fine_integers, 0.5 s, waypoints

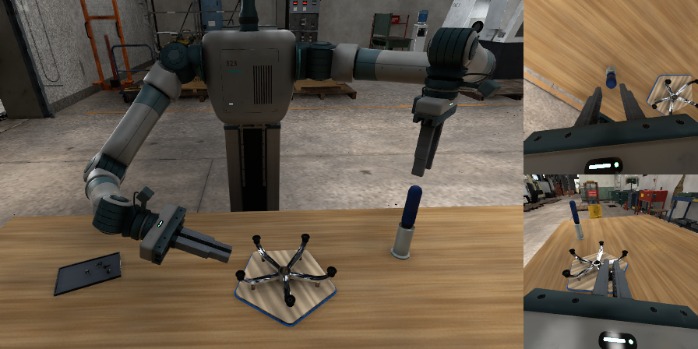R 651 -55 121, 16 94 -31, 96 -22 -17, 8. L 533 405 264, 0 0 -100, 71 -71 0, 40. Camera 1173 22 586, -89 1 -46, 2 100 -1
65080,-5536,12101,-16665,-11624,-10407,837,53275,40526,26377,-29024,-12021,-47,4037

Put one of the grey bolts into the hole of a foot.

65443,-2679,10246,-15451,-12793,-11915,24,53278,40523,26372,-29016,-12019,-44,4037
